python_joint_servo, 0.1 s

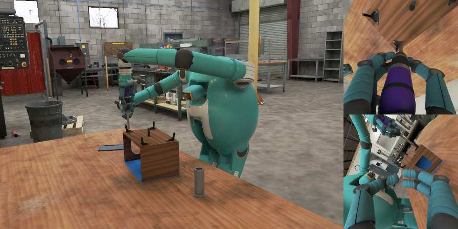R joints 9 71 -16 89 -16 73 -140, 379 -303 981, 17 99 0, 57 -10 -82, 6, tips 0 -12 129, 12 11 131, -12 11 130. L joints 111 22 -78 59 -74 91 101, 509 -60 1068, 0 -5 -100, 77 64 -3, 21, tips 0 20 144, 12 -19 146, -12 -17 146. Torso joints 484. Base. Camera 1099 1338 1319, -51 -84 -20, -85 52 -3
right.servo_j([0.157, 1.232, -0.276, 1.558, -0.276, 1.281, -2.445])
right.gripper.move(0.006)
right.move_thumb(0.000, -0.012, 0.129)
right.move_index(0.012, 0.011, 0.131)
right.move_middle(-0.012, 0.011, 0.130)
left.servo_j([1.941, 0.382, -1.367, 1.035, -1.298, 1.583, 1.755])
left.gripper.move(0.021)
left.move_thumb(0.000, 0.020, 0.144)
left.move_index(0.012, -0.019, 0.146)
left.move_middle(-0.012, -0.017, 0.146)
torso.move(0.484)
base.move(0.000, 0.000, 0.000)

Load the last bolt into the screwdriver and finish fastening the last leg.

right.move_middle(-0.012, 0.011, 0.131)
left.servo_j([1.933, 0.389, -1.370, 1.052, -1.301, 1.575, 1.762])
left.gripper.move(0.006)
left.move_thumb(0.000, -0.009, 0.130)
left.move_index(0.012, 0.007, 0.134)
left.move_middle(-0.012, 0.003, 0.137)
